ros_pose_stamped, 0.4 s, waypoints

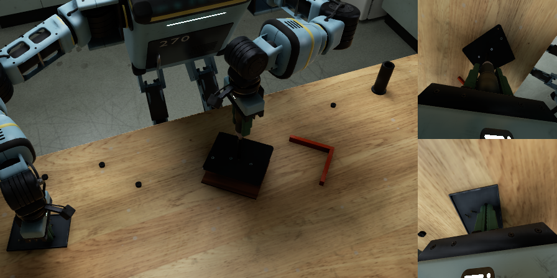R 515 -522 15, 0 -1 -100, 97 -25 0, 2. L 504 -2 216, 0 0 -100, -100 -8 0, 35. Camera 1156 -321 1022, -61 22 -77, 35 94 -1
right_pose: {position: {x: 0.5149, y: -0.5223, z: 0.0151}, orientation: {x: 0.791, y: 0.612, z: -0.004, w: 0.002}}
right_gripper: {position: 0.0016}
left_pose: {position: {x: 0.5036, y: -0.0022, z: 0.2163}, orientation: {x: -0.736, y: 0.677, z: -0.001, w: 0.002}}
left_gripper: {position: 0.0346}

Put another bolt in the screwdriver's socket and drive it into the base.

right_pose: {position: {x: 0.5146, y: -0.5224, z: 0.0151}, orientation: {x: 0.791, y: 0.612, z: -0.004, w: 0.002}}
right_gripper: {position: 0.0000}
left_pose: {position: {x: 0.5037, y: -0.0022, z: 0.2147}, orientation: {x: -0.737, y: 0.676, z: -0.001, w: 0.002}}
left_gripper: {position: 0.0000}
